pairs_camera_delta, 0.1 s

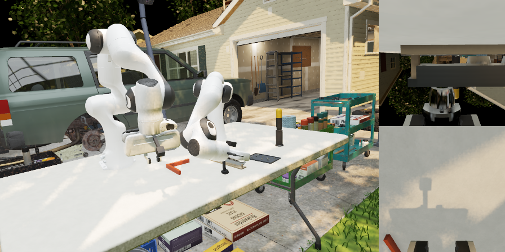R -129 121 961, 3 95 31, -92 15 -37, 24. L 230 132 1247, 76 16 63, -62 -10 78, 30. Camera 447, -8 -98 -19

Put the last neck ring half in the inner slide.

R: position x=+0 y=+0 z=+0 | L: position x=+3 y=+1 z=+3 grip=-6
